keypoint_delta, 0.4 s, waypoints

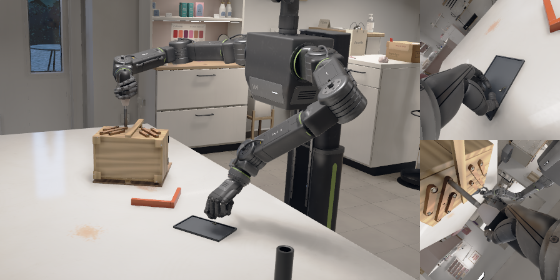R -293 337 1789, -41 23 -88, 91 18 -37, 0, tips 13 39 102, 16 47 105, 5 28 97, -11 39 103, -23 40 91. L 47 596 1389, 0 100 0, 84 0 55, 3, tips 14 -27 90, 15 -51 92, 5 -36 62, -8 -34 55, -18 -32 50. Base. Camera 622, 1 26 97, 100 -4 0

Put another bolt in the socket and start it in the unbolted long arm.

R500498500500499500500499500t497511495i500492497m500499500l501499500 L500500500496500498503500503t500500500i500500500m500500499l500500500 B500500500
